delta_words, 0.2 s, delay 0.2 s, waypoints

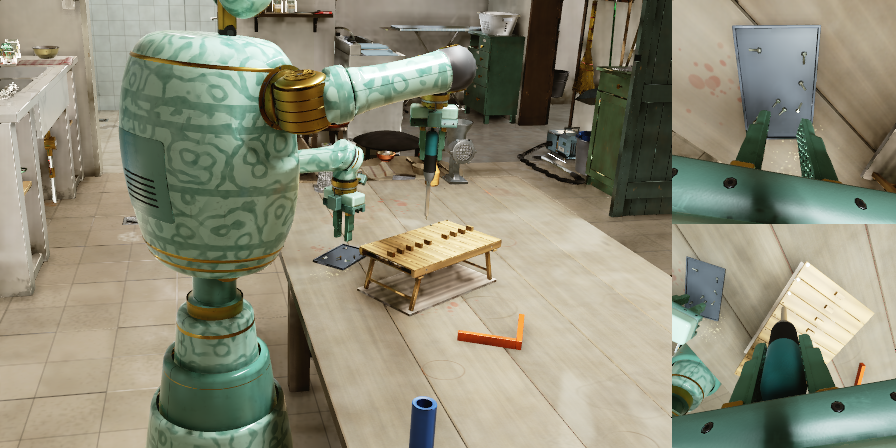R 244 440 1747, 0 100 0, 100 0 -5, 31. L 35 674 1799, 0 100 0, 69 0 -73, 29. Base. Camera 1507, 1 34 94, 100 -2 0

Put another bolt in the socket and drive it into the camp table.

R right 0 tipaway 0 close 31 L left 3 down 5 near 3 tipaway 0 close 3
